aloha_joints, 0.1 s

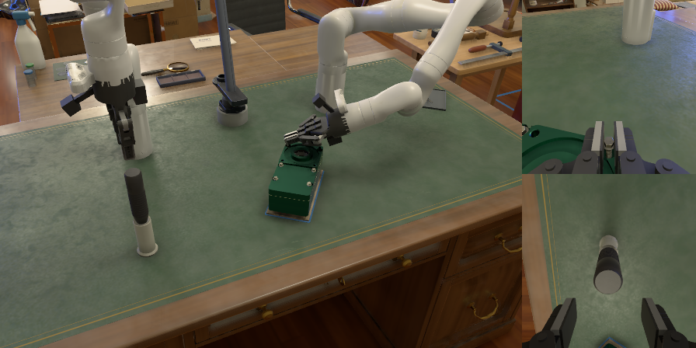R joints -15 16 -7 89 2 75 97, 475 -401 301, 0 0 -100, -100 0 0, 54. L joints -32 71 -54 115 -20 38 126, 336 51 114, -39 -84 -38, -91 42 0, 8. Camera 1319 -482 829, -73 32 -60, 40 91 0
[-0.557, 1.237, -0.944, 2.000, -0.343, 0.666, 2.201, 0.09, -0.262, 0.285, -0.125, 1.545, 0.041, 1.313, 1.700, 0.63]

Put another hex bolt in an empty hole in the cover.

[-0.556, 1.242, -0.942, 1.999, -0.341, 0.664, 2.204, 0.00, -0.262, 0.285, -0.125, 1.545, 0.041, 1.313, 1.700, 0.63]
